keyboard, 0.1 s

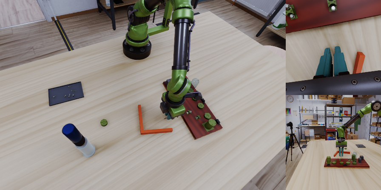R 153 561 284, 9 99 4, 36 0 -93, 10. Camera 588, 6 83 56, 100 -7 0

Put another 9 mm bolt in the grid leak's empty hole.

> f2
